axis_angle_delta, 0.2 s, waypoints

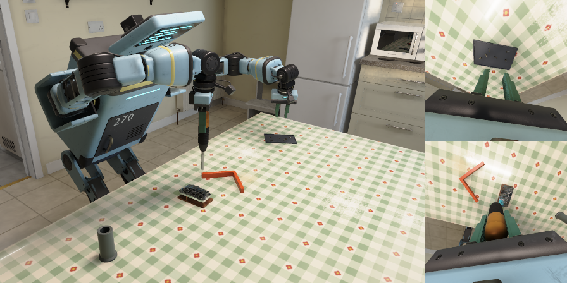R 491 -42 1014, 0 0 -100, 50 -87 0, 34. L 504 537 897, -12 21 -97, -87 -50 0, 30. Base. Camera 1109 -866 1429, -52 74 -41, 81 59 3

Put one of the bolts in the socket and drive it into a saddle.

right position: 0.0 1.9 -0.2; rotation: 0.40 -0.91 0.09 0.2; gripper: 0.0
left position: 0.0 0.0 0.0
base: 0.0 0.0 0.0
